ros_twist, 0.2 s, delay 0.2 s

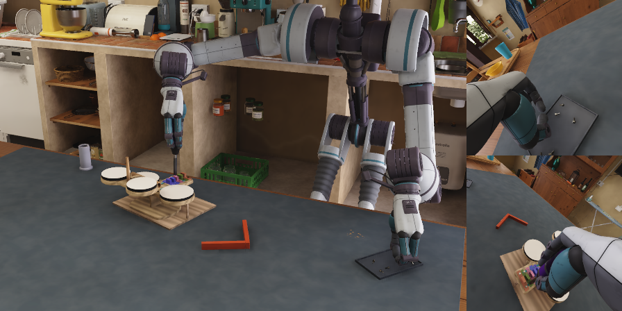R 623 -406 953, 0 3 -100, 94 34 1, 24, tips 22 36 153, 33 78 154, 9 83 153. L 753 330 788, 4 -2 -100, -88 -47 -3, 0, tips 24 -45 133, 27 -72 135, 8 -54 93. Base. Camera 2017 472 1547, -84 -41 -37, -44 90 0

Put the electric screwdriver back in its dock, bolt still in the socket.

right_twist: {linear: {x: -0.007, y: 0.004, z: -0.003}, angular: {x: -0.02, y: 0.01, z: -0.02}}
right_gripper: {position: 0.010}
right_thumb: {thumb_x: 0.000, thumb_y: 0.000, thumb_z: 0.000}
right_index: {index_x: 0.000, index_y: 0.000, index_z: 0.000}
right_middle: {middle_x: 0.000, middle_y: 0.000, middle_z: 0.000}
left_twist: {linear: {x: 0.000, y: 0.000, z: 0.000}, angular: {x: 0.00, y: 0.00, z: 0.00}}
left_gripper: {position: 0.000}
left_thumb: {thumb_x: 0.000, thumb_y: 0.000, thumb_z: 0.000}
left_index: {index_x: 0.000, index_y: 0.000, index_z: 0.000}
left_middle: {middle_x: 0.000, middle_y: 0.000, middle_z: 0.000}
cmd_vel: {linear: {x: 0.000, y: 0.000}, angular: {z: 0.00}}
